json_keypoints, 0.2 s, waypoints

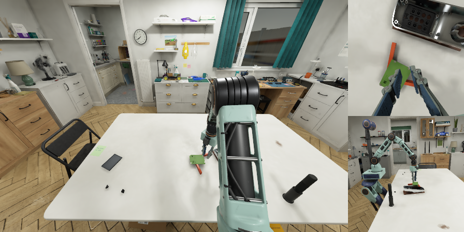R 523 -72 92, 1 -1 -100, -71 -70 0, 25. Base. Head 1 33. Camera 9 137 725, 84 1 -54, 1 -100 0
{"arm": {"points": [522.1, -71.0, 212.5, 538.9, -56.1, 92.5, 506.9, -87.5, 92.5]}, "base": [0.0, 0.0, 0.000], "head": [0.015, 0.574]}

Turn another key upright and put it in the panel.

{"arm": {"points": [509.3, -24.3, 212.5, 522.1, -6.7, 92.4, 496.4, -43.5, 92.6]}, "head": [0.015, 0.573]}
